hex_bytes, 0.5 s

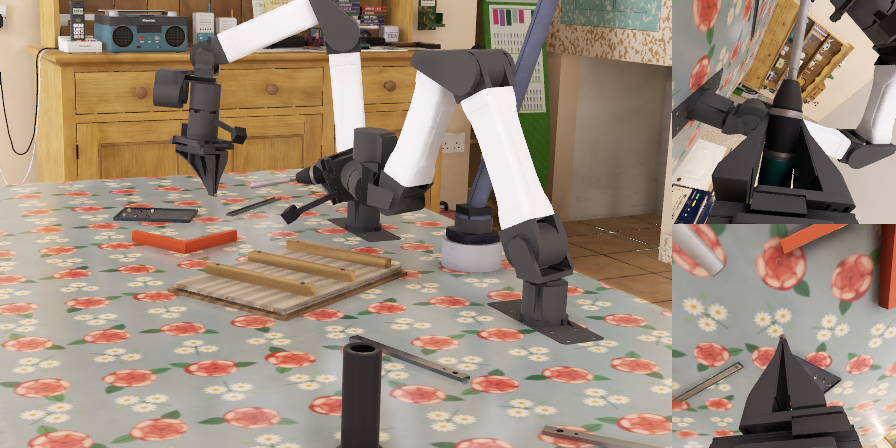R -220 397 2010, -7 100 -4, -72 -8 -68, 1. L -17 345 1914, -21 -3 98, -31 -95 -10, 34. Camera 473, 0 22 98, 100 -2 0

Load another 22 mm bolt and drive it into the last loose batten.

A0C7C97817A581A3F3FFF800800800800800800ACD
